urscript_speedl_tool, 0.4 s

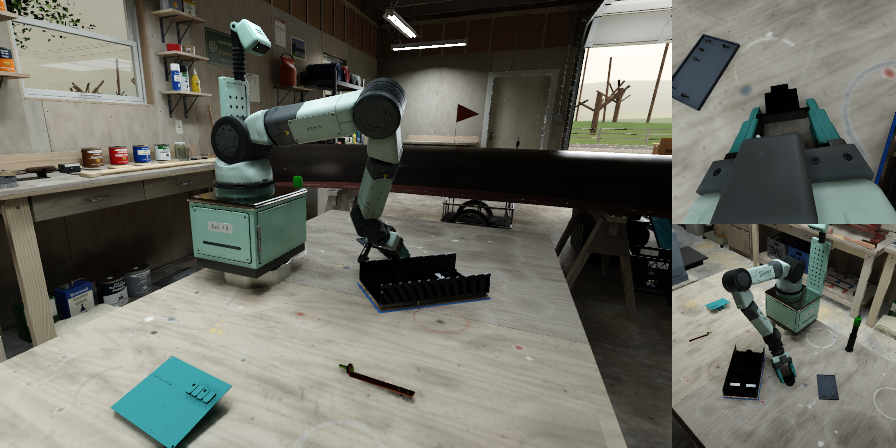R 196 393 1099, 50 64 58, 75 0 -66, 63. Camera 418, 0 26 97, 100 -1 0

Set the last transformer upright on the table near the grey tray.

speedl(in_tool([-0.002, 0.000, 0.001, 0.00, -0.01, 0.00]), a=5)
rq_move(58)
